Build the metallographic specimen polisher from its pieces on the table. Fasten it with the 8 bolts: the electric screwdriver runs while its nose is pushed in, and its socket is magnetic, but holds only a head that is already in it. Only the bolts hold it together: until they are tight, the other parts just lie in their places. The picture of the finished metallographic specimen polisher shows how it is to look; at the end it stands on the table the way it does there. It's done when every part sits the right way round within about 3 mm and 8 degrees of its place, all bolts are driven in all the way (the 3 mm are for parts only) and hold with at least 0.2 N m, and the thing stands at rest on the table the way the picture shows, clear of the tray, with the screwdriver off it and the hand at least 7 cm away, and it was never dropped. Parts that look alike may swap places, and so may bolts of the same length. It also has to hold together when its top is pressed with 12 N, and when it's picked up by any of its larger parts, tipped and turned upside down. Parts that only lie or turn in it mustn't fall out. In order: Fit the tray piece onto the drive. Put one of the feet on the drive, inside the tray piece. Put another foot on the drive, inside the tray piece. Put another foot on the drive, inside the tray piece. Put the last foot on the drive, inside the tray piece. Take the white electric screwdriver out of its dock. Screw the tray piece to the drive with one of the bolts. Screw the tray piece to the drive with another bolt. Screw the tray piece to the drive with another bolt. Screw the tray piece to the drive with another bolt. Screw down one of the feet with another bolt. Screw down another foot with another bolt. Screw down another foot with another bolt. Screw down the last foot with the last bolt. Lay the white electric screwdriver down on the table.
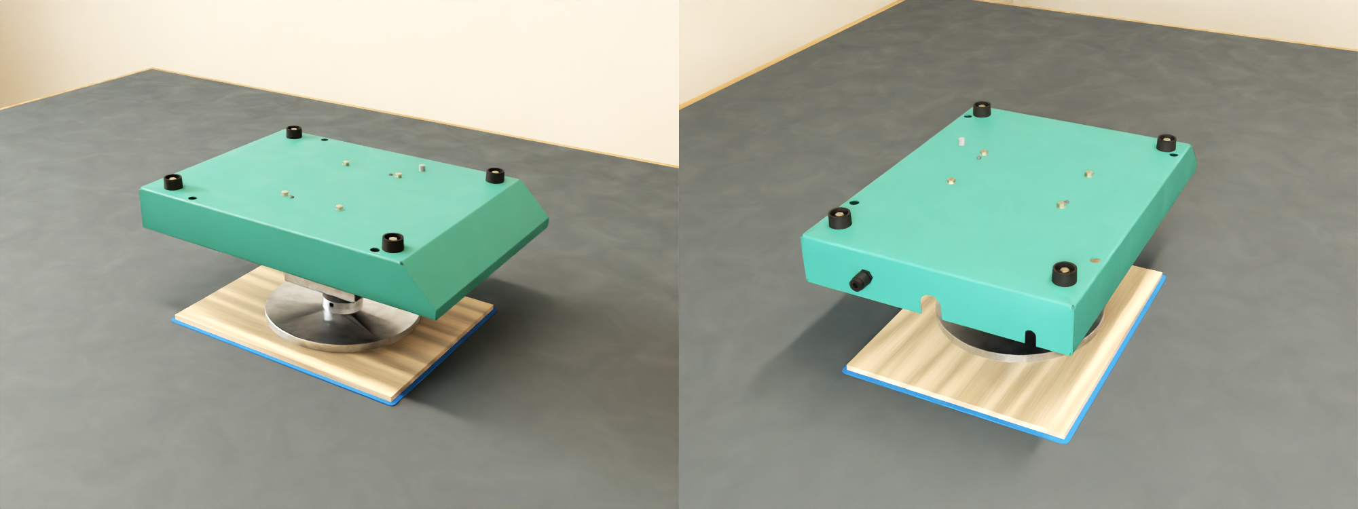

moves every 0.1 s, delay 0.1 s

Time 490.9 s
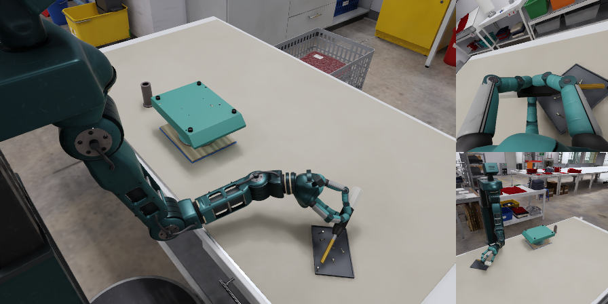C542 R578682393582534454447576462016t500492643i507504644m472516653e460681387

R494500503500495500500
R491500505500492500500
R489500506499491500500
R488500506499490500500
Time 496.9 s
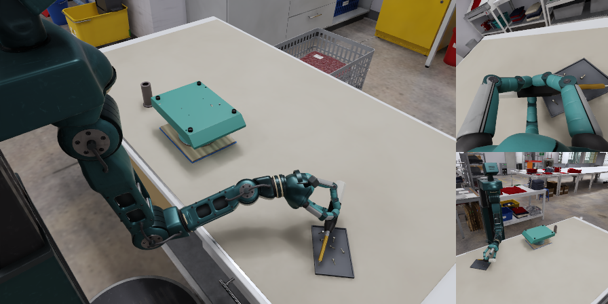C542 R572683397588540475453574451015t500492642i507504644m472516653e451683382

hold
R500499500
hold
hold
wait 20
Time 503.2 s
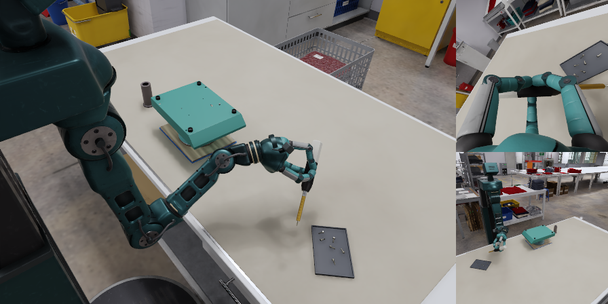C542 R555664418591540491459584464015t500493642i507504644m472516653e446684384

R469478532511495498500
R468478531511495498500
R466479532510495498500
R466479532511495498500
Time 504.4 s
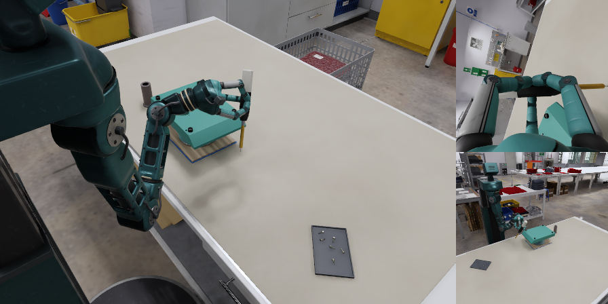C542 R511637459591528529470595500015t500493642i507504644m472516653e441682395

R463484528510494500500
R462486528511494500500
R461488527511494500500
R461489526511494500500
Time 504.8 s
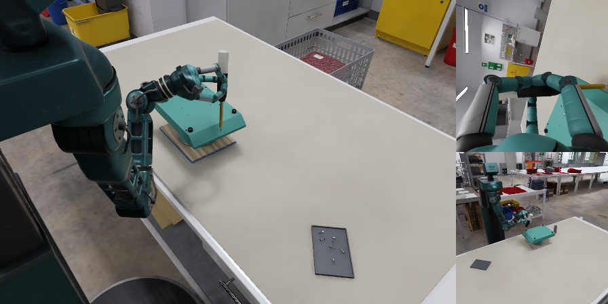C542 R495630472589522541470595513015t500493642i507504644m472516653e437680403

R461490526511493500500
R461492527511493500500
R462494527510493501500
R465497524509494501500
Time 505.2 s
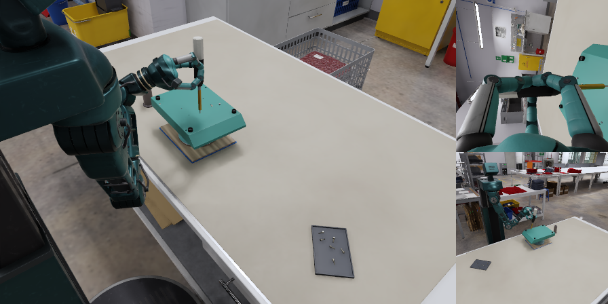C542 R478626484584514552469592525015t500493642i507504644m472516653e432678409

R469501520508494500500
R476505515507495500500
R483509510505497500500
R491510506503498500500
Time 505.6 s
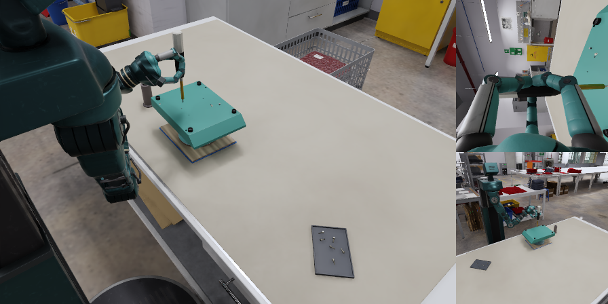C542 R464626493579508561466588534015t500493642i507504644m472516653e427676413

R497511503
R500509500
R500506499
R500503499
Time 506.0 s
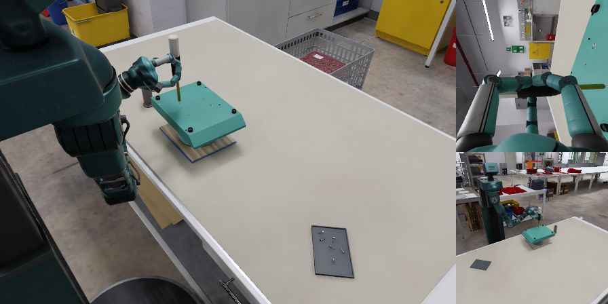C542 R461631495578506562465587536015t500493642i507504644m472516653e427677411

hold
hold
hold
hold
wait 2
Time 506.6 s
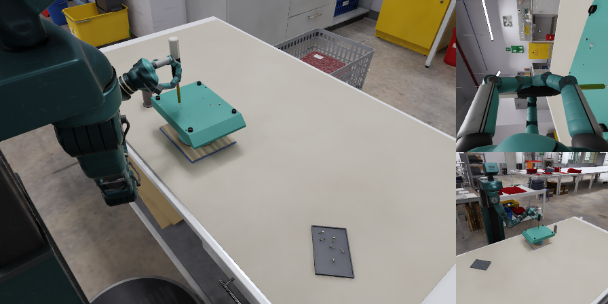C542 R461632495578506562465587535015t500493642i507504644m472516653e427677411

hold
hold
hold
hold
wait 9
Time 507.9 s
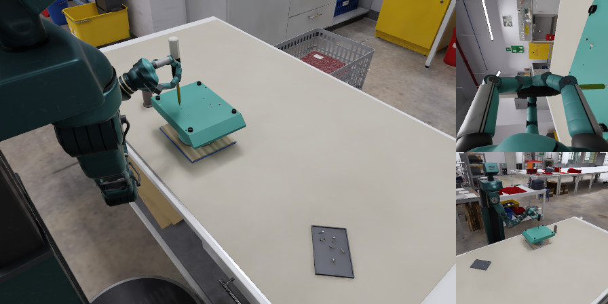C542 R461632495578506562465587535015t500493642i507504644m472516653e427677411

hold
R500501500
R501503500
R502503500
R501502500
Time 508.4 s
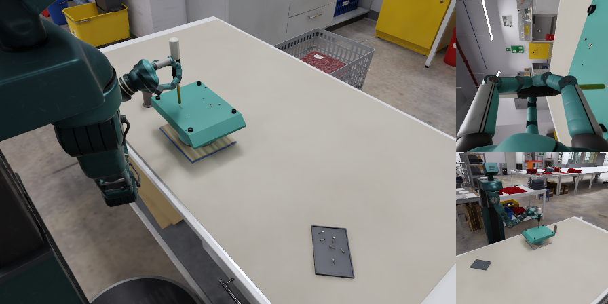C542 R462633495578506562465587535015t500493642i507504644m472516653e427677410

R500501500
R500501500
R500501500
R500501499
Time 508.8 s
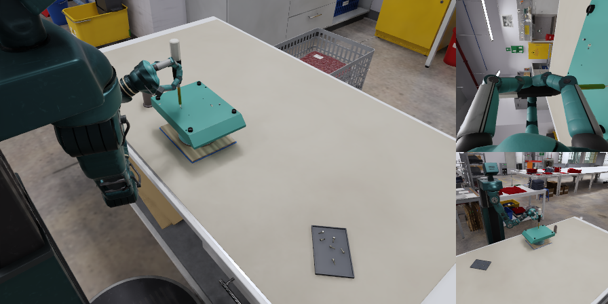C542 R462634495578506562465587535015t500493642i507504644m472516653e427678410

R500501499
R500501499
R500502499
R499503500
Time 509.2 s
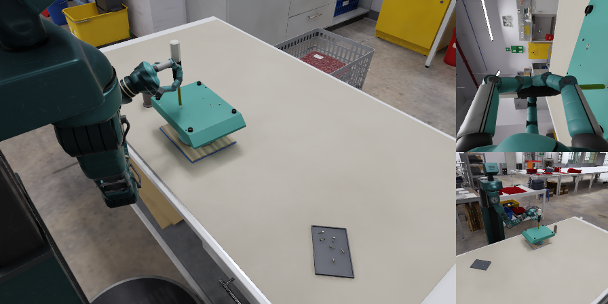C542 R462634495578506562465587535015t500493642i507504644m472516653e427678409

R499502500
R500502499
R500501499i483490486
hold
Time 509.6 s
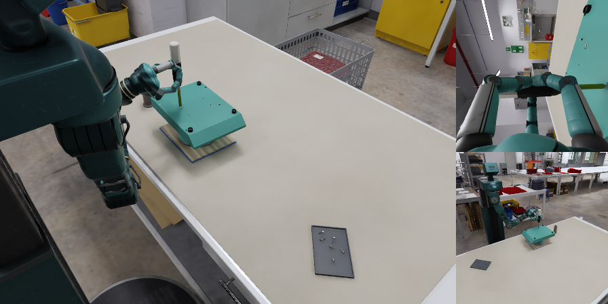C542 R462635495578506562465587536015t500493642i507504644m472516653e427678409

R500501500
hold
hold
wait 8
R500503500
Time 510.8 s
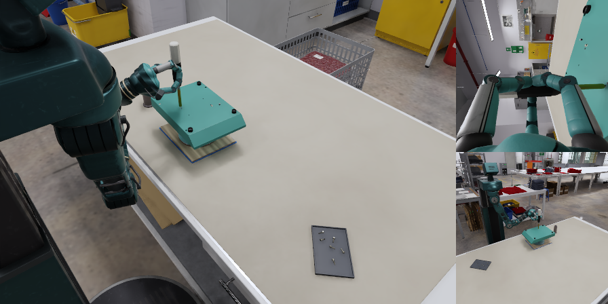C542 R462636494578506562465587536015t500493642i507504644m472516653e427678409

R500504499
R500505500
R500505501
R501505501
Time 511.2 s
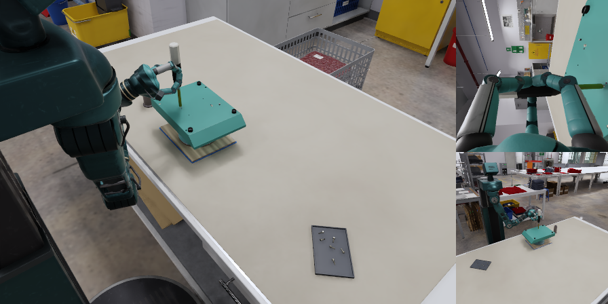C542 R462636494578505562465587536015t500493642i506504644m472516653e427678408

R501505501
hold
hold
hold
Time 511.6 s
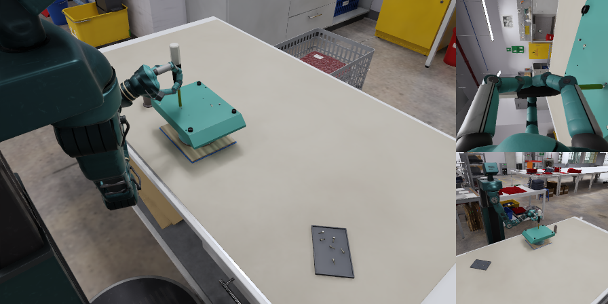C542 R462637494578505562465587536015t500493642i506504644m472516653e428678408

R500504501
hold
hold
hold
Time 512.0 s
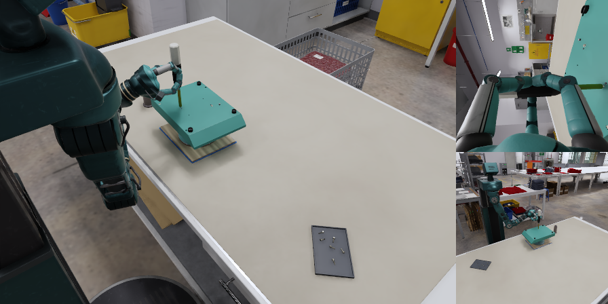C542 R462637494578505562465587536015t500493642i506504644m472516653e428678408

R501505501
hold
hold
hold
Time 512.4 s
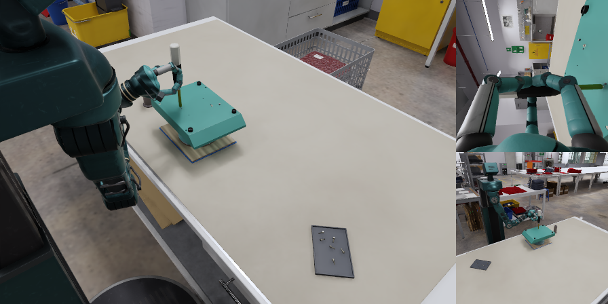C542 R462637494578505562465586536015t500493642i506504644m472516653e428678408

hold
hold
R500505501
hold
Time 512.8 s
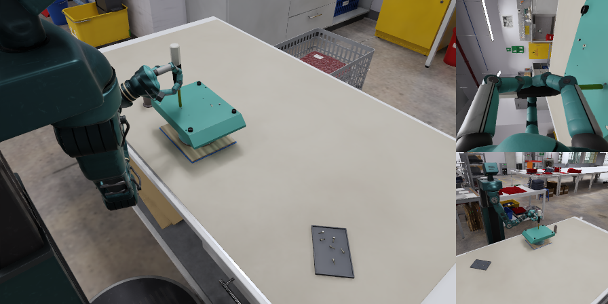C542 R462637494578505562465586536015t500493642i506504644m472516653e428678408

hold
hold
hold
hold
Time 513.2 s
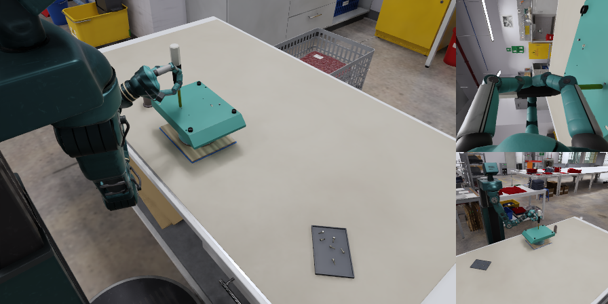C542 R462637494578505562465586536015t500493642i506504644m472516653e428678408

hold
R501504501
hold
hold
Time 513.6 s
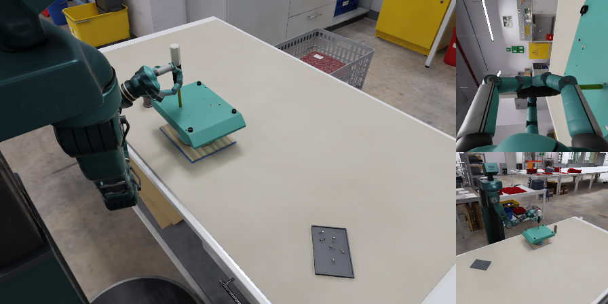C542 R462637494578505562465586536015t500493642i506504644m472516653e428678408

R500505500
hold
R500504501
hold
